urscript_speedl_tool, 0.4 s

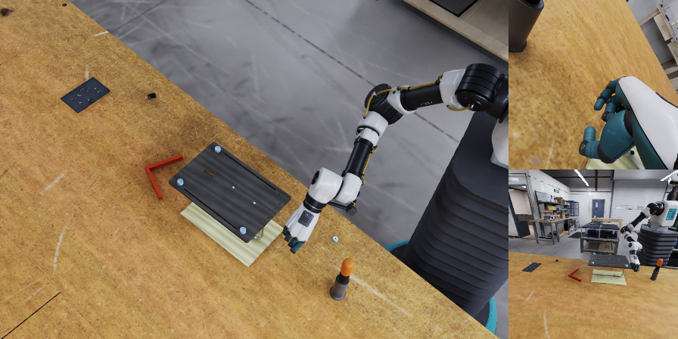R 210 1645 904, -16 99 6, -46 -2 -89, 16, tips 17 25 106, 17 68 108, 6 43 74, -10 40 66, -21 39 59. Base. Camera 1703, 4 81 58, 100 -5 0

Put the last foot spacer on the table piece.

speedl(in_tool([0.007, -0.021, 0.021, 0.03, 0.00, 0.01]), a=5)
rq_move(213)
set_thumb([0.000, 0.000, 0.000])
set_index([0.000, 0.000, 0.000])
set_middle([0.000, 0.000, 0.000])
set_ring([0.000, 0.000, 0.000])
set_little([0.000, 0.000, 0.000])
set_base([0.000, 0.000, 0.000])
